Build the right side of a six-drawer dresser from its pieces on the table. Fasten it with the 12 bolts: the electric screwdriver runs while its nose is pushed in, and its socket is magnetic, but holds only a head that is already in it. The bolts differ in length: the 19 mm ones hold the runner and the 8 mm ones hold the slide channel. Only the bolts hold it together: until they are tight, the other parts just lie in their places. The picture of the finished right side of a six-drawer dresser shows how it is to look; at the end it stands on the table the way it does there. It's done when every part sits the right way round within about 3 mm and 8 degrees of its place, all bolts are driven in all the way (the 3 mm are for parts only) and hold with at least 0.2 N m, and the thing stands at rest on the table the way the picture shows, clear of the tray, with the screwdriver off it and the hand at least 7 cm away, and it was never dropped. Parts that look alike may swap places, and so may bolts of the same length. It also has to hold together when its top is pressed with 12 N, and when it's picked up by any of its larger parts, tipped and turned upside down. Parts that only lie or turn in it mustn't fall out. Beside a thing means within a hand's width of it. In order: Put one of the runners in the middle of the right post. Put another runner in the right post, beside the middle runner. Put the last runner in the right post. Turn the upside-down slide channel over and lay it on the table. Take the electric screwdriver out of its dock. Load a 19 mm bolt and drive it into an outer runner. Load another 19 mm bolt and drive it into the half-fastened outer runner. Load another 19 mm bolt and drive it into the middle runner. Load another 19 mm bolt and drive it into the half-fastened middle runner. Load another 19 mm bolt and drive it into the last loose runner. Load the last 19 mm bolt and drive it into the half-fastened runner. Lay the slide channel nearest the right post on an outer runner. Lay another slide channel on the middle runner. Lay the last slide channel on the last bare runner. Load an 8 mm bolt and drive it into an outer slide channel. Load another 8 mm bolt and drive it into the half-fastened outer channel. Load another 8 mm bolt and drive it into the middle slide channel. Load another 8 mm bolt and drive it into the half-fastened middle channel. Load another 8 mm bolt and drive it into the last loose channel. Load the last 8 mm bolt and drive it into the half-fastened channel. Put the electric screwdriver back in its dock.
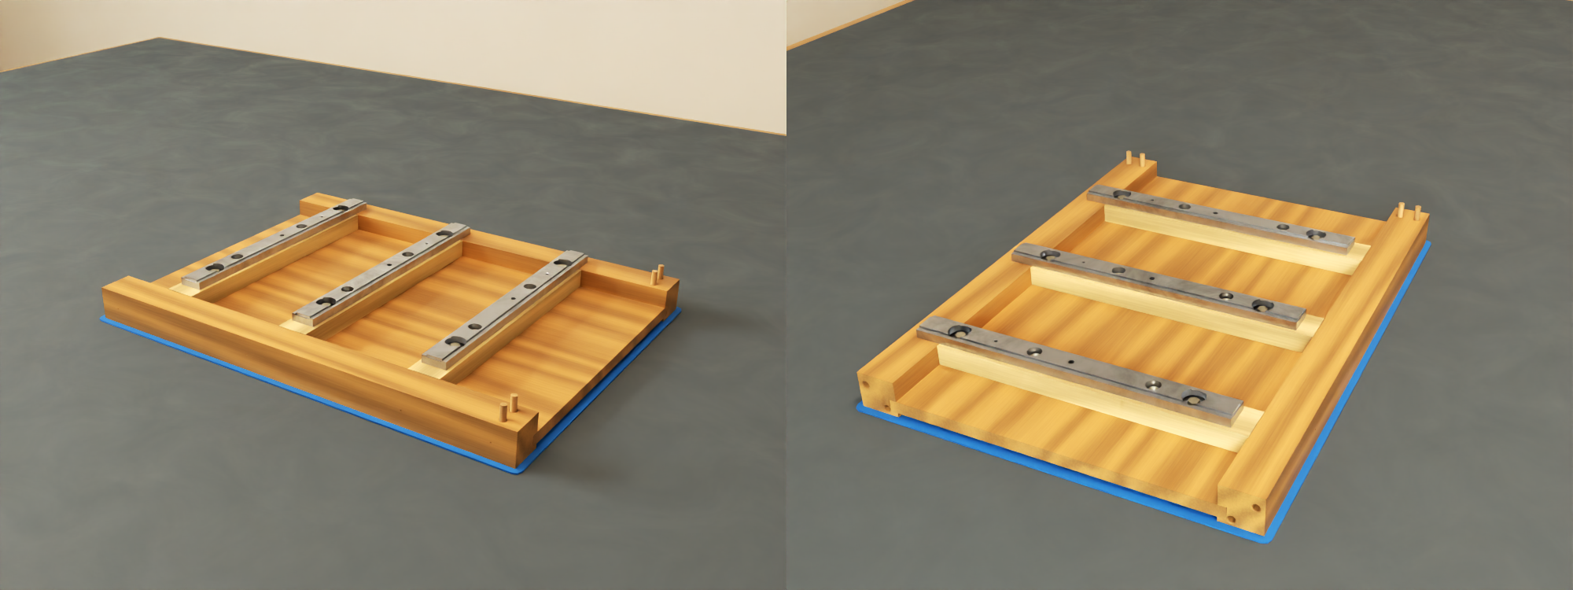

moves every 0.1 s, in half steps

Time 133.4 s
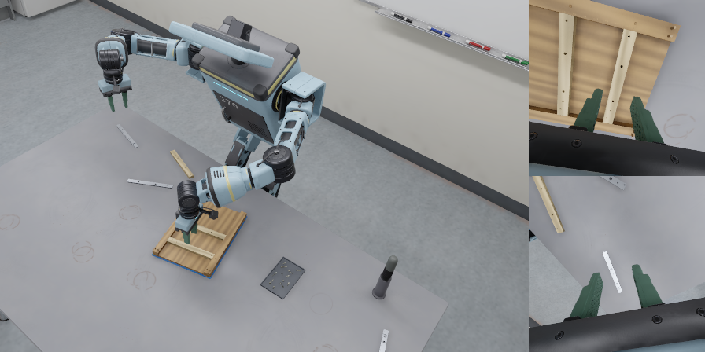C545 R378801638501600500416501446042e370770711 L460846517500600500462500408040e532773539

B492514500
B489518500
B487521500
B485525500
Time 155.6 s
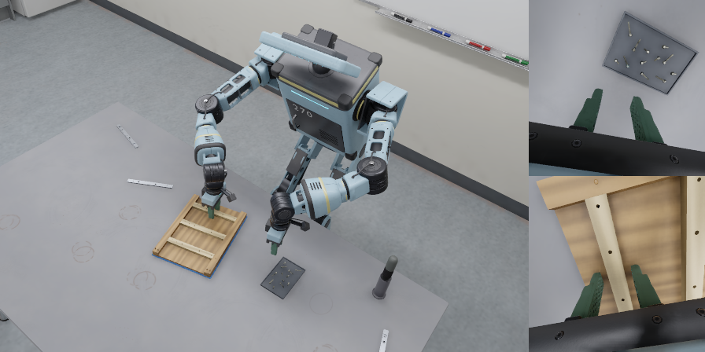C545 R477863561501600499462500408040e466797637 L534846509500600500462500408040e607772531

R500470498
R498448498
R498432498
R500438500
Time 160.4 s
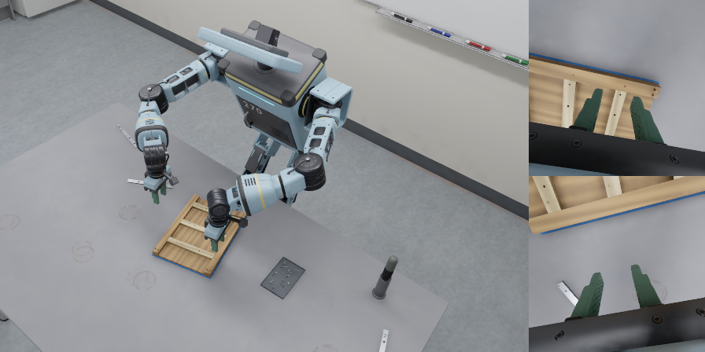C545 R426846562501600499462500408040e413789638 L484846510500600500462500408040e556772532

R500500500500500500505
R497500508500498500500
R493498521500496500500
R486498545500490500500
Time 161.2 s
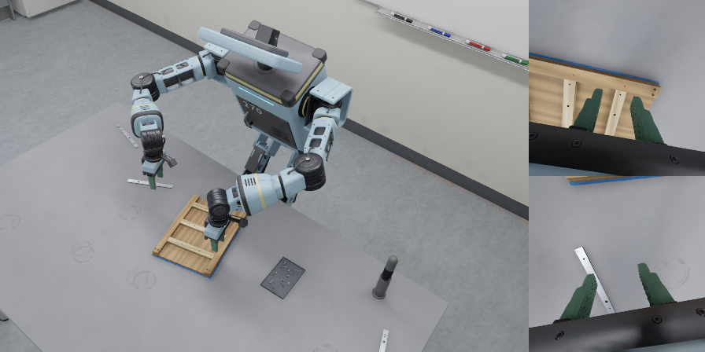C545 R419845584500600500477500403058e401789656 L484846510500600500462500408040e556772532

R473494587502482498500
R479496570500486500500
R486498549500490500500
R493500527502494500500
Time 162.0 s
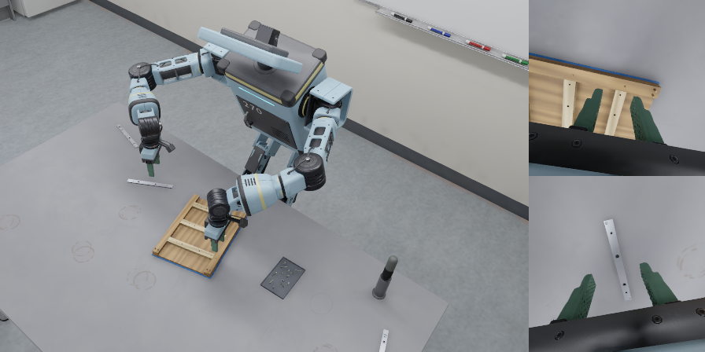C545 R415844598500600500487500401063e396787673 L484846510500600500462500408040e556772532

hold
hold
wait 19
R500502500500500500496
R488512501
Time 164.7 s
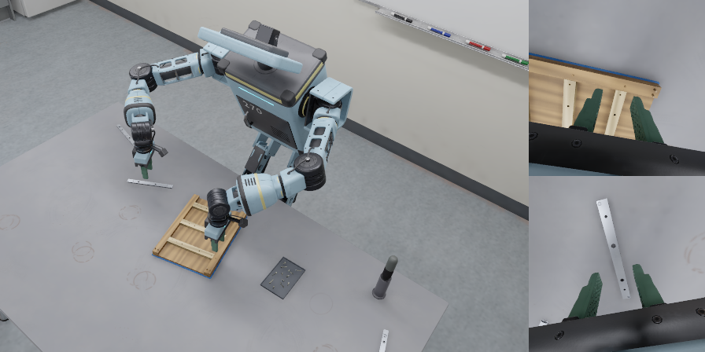C545 R405852599501600500487500401044e396790675 L484846510500600500462500408040e556772532

R457558507
R477550503
R494540501
R500526500
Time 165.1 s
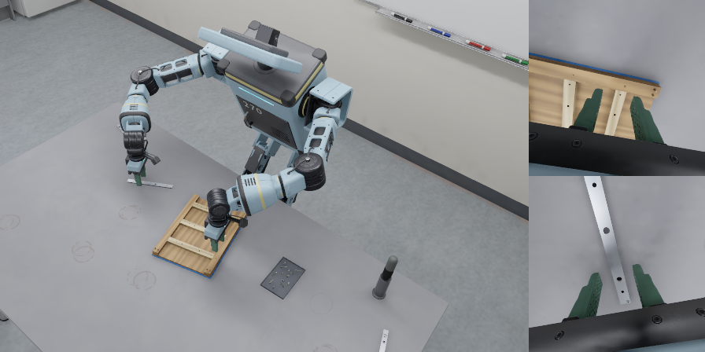C545 R399864600502600500487500401044e397794675 L484846510500600500462500408040e556772532

R500514500500500502500
R500508500
hold
hold
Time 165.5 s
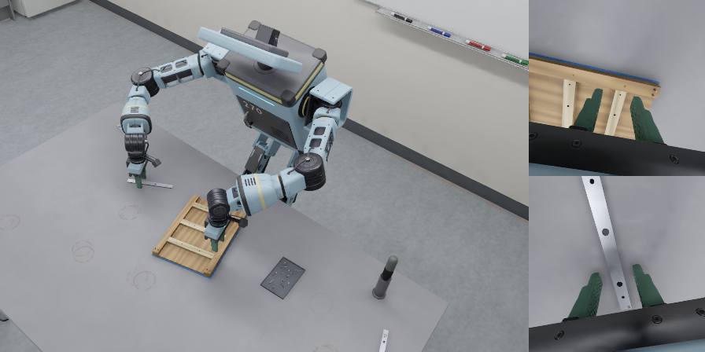C545 R399866600501600500487500401044e397795675 L484846510500600500462500408040e556772532

hold
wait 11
R500500500500500500460
R500500500500500500460
R500500500500500500460
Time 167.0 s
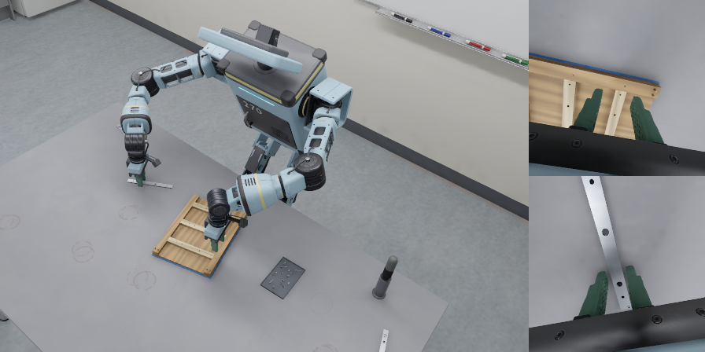C545 R399866600501600500487500401019e397795675 L484846510500600500462500408040e556772532

hold
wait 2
R500498500
R500492500
R500480500
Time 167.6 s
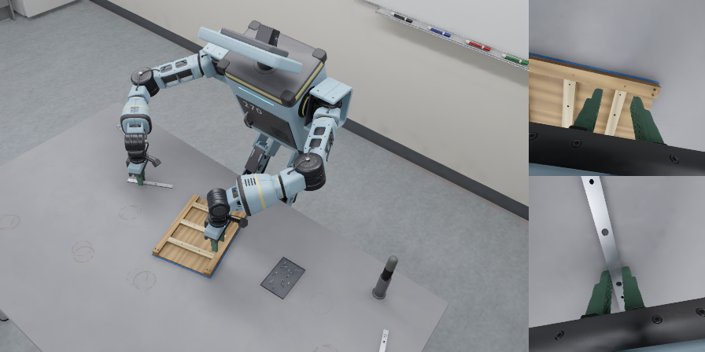C545 R399865600501600500487500401015e397795675 L484846510500600500462500408040e556772532

R500466500
R500454500
R498444500
R500444500
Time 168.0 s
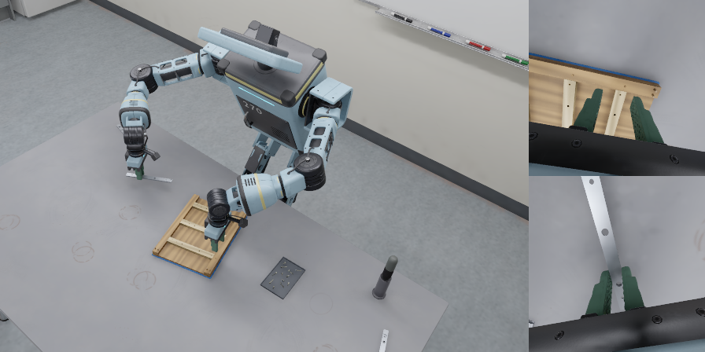C545 R399856600500600500487500401015e396791676 L484846510500600500462500408040e556772532

R500454500
R500470500
R500486500
hold
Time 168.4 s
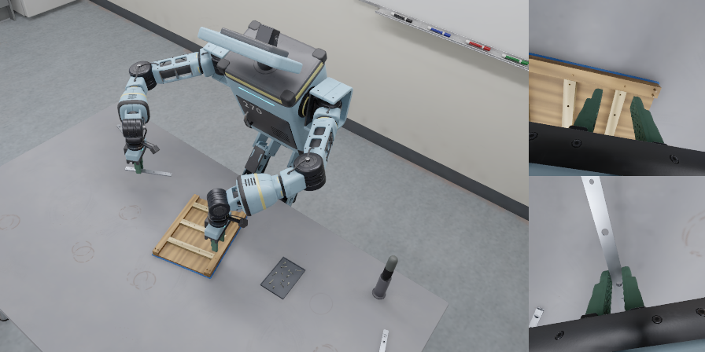C545 R399848600501600500487500401015e395788677 L484846510500600500462500408040e556772532

R500500500
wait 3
B499500500
B492501500
B480502500
B472502500
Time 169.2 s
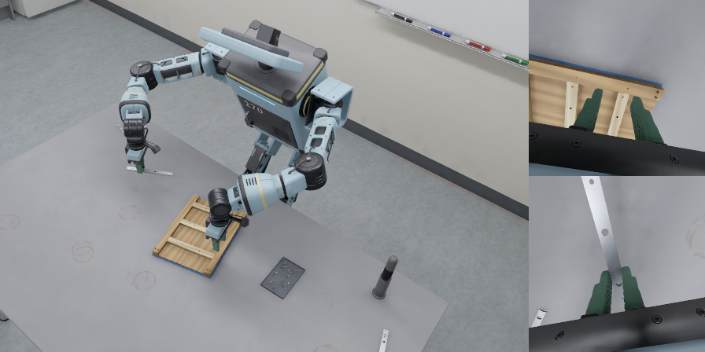C545 R401849602501600501487501401015e398788679 L486846512500600500462500408040e558772534

B475502500
hold
hold
hold
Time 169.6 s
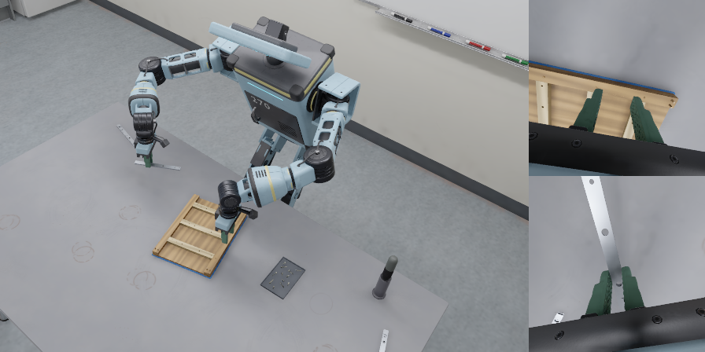C545 R407848608500600500487500401015e402788685 L491845518500600500462500408040e563772539

hold
hold
hold
hold
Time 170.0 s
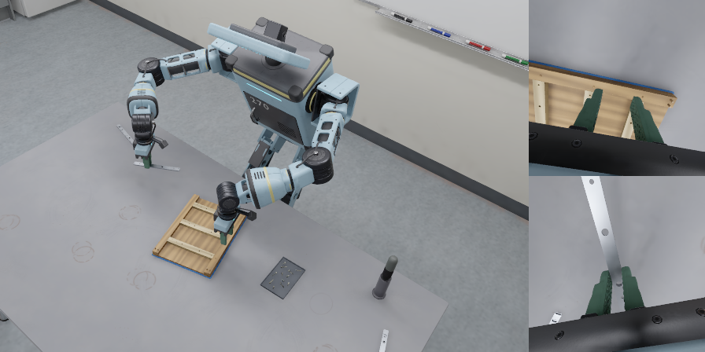C545 R406848608501600500487500401015e402788684 L491845517500600500462500408040e563772539

hold
hold
hold
hold
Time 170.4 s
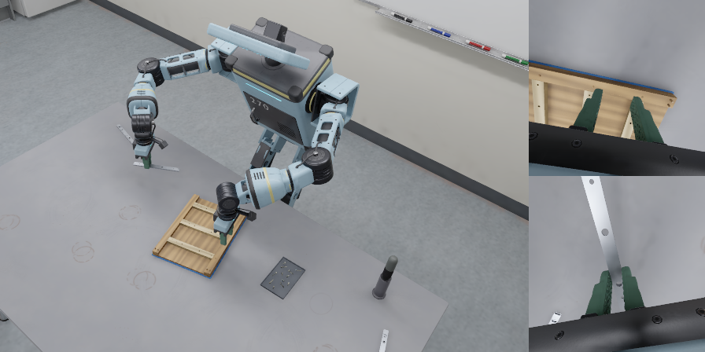C545 R406849607501600500487500401015e402788684 L491846517500600500462500408040e563772539

hold
hold
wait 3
R502498498498500498500 L500500502500504502500
R513496496495502493500 L501496506503512504500
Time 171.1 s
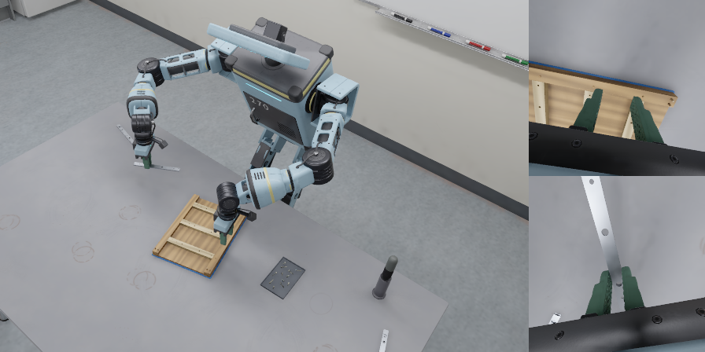C545 R407848607502600499487499401015e402789684 L491846517499600500459500409040e563772539

R530492490490506487500 L503492512507524509504
R549486482483510476500 L502486520510542517500
R563482476478514465500 L503482527511558526500
R570480470475516461500 L504480531510564530500
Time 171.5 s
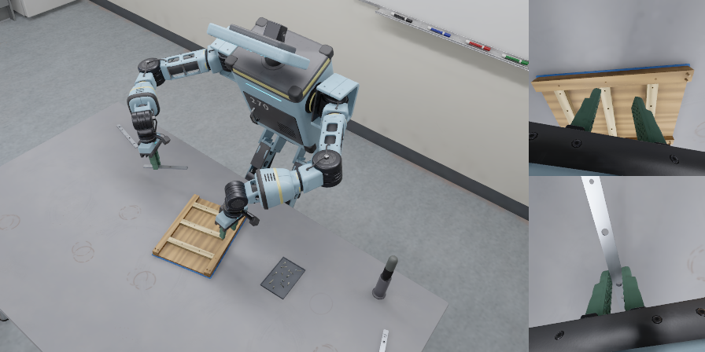C545 R418845603521596484477489403015e402791688 L491842522486598510430497428044e571773537

R572478471475516459500 L504480531508564533500
R574476471475514457500 L504480531504564535500
R576474471477512457500 L504480531501564538500
R574474471477512455500 L504478531499564540500
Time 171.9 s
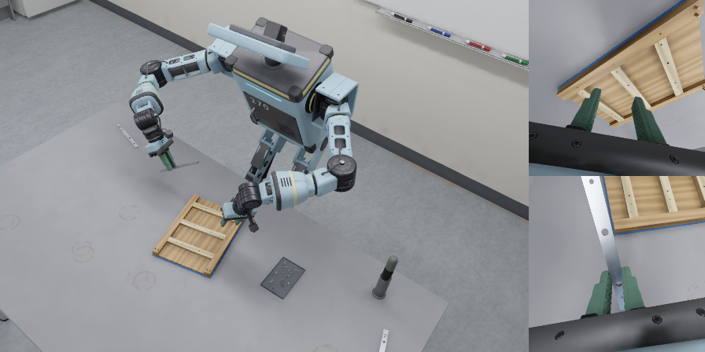C545 R432841597545583467464483408015e403796692 L492838529470593522409479464044e583777537

R574474471477512455500 L504476531497562542500
R574472473479512455500 L504476533492560545500
R574470473482510453500e513534510 L504476533490558547504
R570470472482510453500 L506476531488554549500
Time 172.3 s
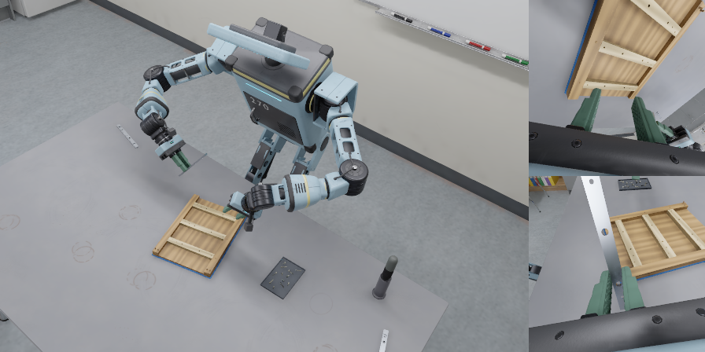C545 R451833590567554449448485416015e406803694 L493832536452579537418444513048e593782538

R570470474482508453500 L506478531485552553500
R570470474482506451500 L506476531481550554500
R568470474482506451500 L506474531479548554500
R563472478483504456500 L506476531477544556500e533522512
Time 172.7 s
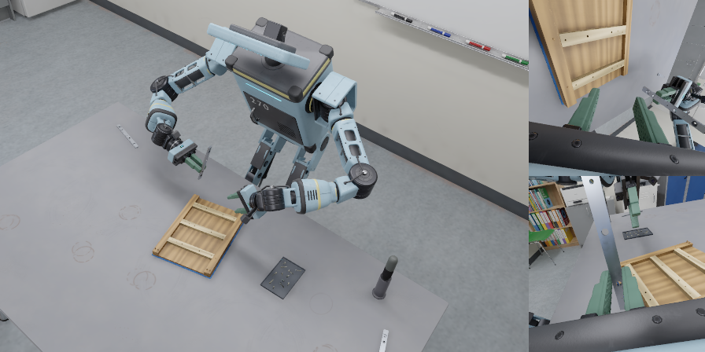C545 R466827584578519441440494420015e412816694 L495827543438563548458422547048e601788540

R555474481485502460500 L506476531477540560500
R540480485490502470500 L507474529474536561500
R525488491494500481500 L507474529472534561500
R512496497497500492500 L507472529470530561500
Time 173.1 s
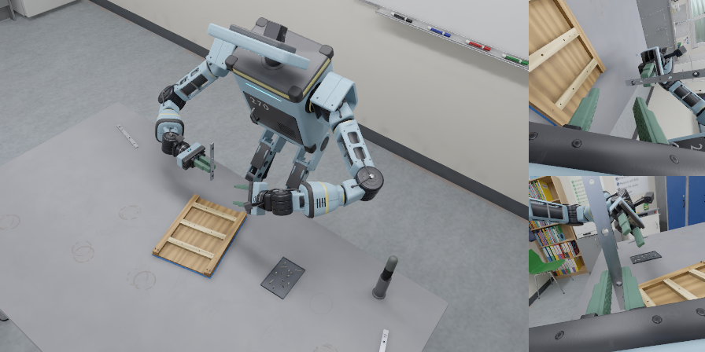C545 R473823581580500439439501420015e420826691 L497821550428542555509427568048e609795544

L507474529468526563504
L508474529468522565500
R500500500 L508472529468520565500
L509472527466516564500
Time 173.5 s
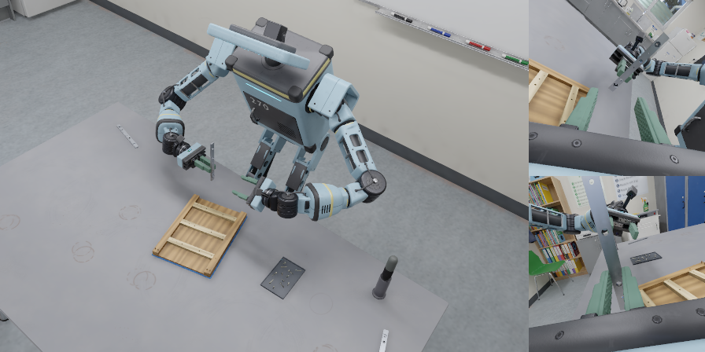C545 R473823581579500439439501421015e421827691 L498815556422519560549461577052e613803549

L505476529466510562500
L494480535471506555500e501540522
L477484541478504544503
L454488547487502527500
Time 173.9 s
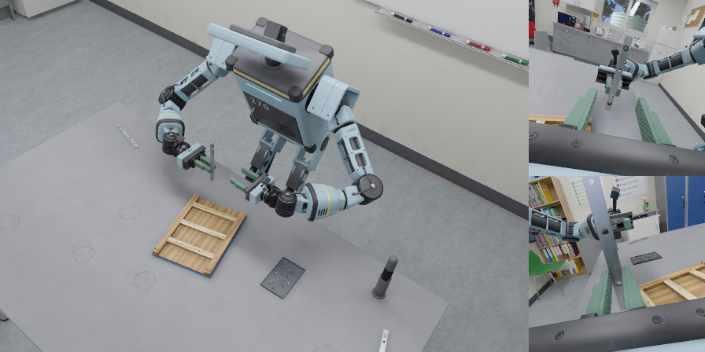C545 R473823581579500439439501421015e421827691 L495811564421501561561497579055e613812554

L444494547495500511496
L453498537
L471500525
L487500510
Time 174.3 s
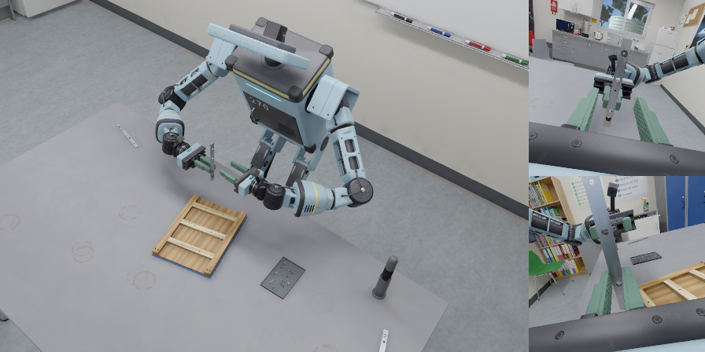C545 R473823581579500439439501421015e421827691 L486810571421500561561500579050e605817554

hold
L500500500
hold
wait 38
L493504505500500500496
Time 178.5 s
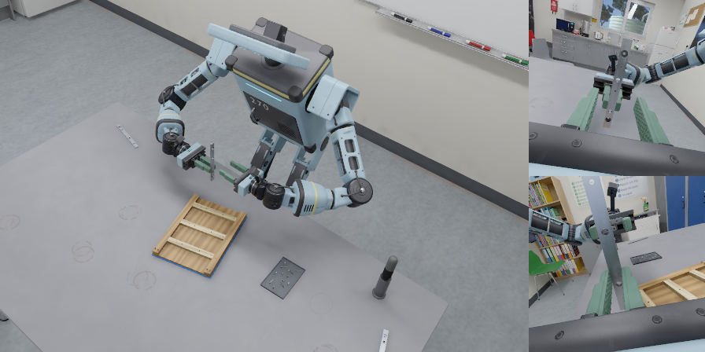C545 R473823581579500439439501421015e421827691 L486810571421500561561500579050e605817554

L480512516
L467518526500500500496
L457520535
L460514533
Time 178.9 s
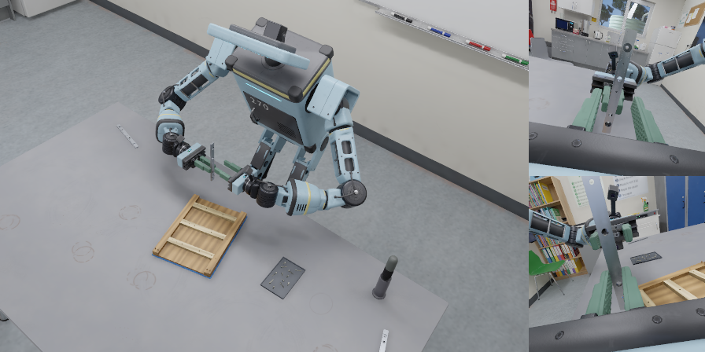C545 R473823581579500439439501421015e421827691 L479814577421500561561500579042e599820554

L469506526
L478502517500500500500
L484500514
L489498509e491496495
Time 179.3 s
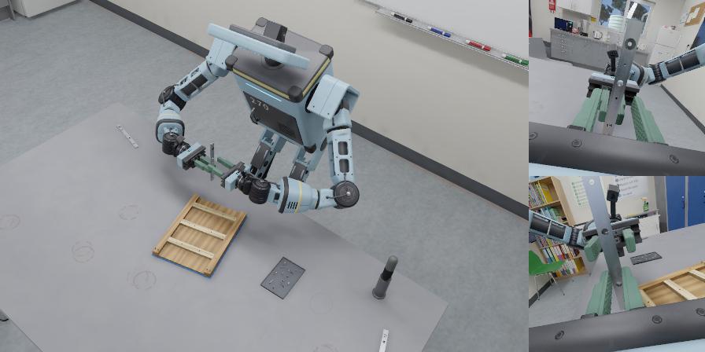C545 R473823581579500439439501421015e421827691 L474815581421500561561500579042e594822554

hold
L498502500
L500500500
L500500500500500500460
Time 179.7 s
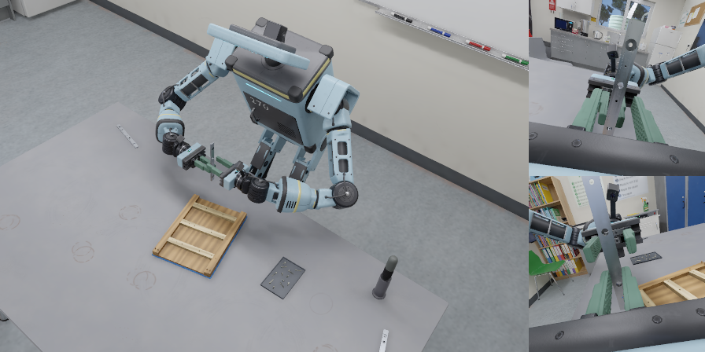C545 R473823581579500439439501421015e421827691 L473815582421500561561500579042e593821554

L500500500500500500460
L500500500500500500461
hold
hold
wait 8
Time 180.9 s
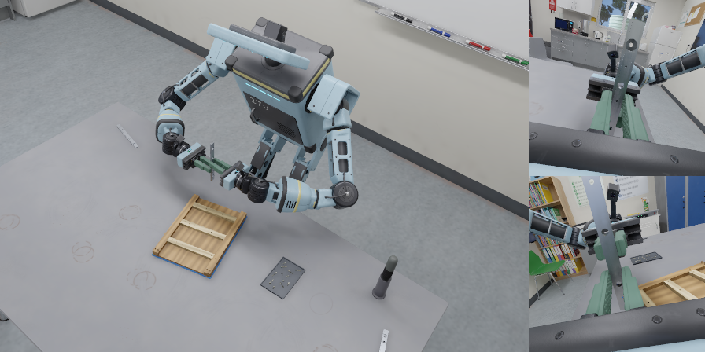C545 R473823582579500439439501421015e421827691 L473815582421500561561500579016e593821554

R500500500500500500527
hold
hold
hold
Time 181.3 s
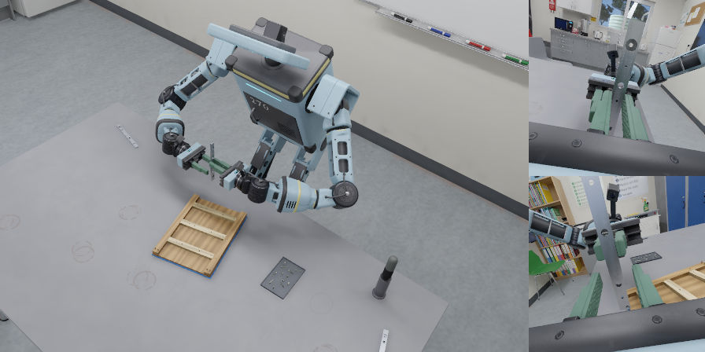C545 R473823582579500439439501421042e421827691 L473815582421500561561500579016e593821554

R498500502
R491500507
R480500516
R462500530
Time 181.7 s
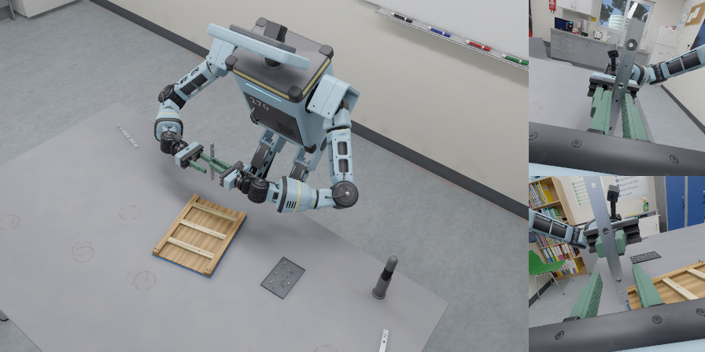C545 R470823584579500439439501421042e420826693 L473815582421500561561500579016e593821554

R449498540504500502500 L500500500
R444494545511500509500 L507506495501500492500
R444490545518500514500 L516512488504500480500
R446486546526500521500 L527522479504498466500
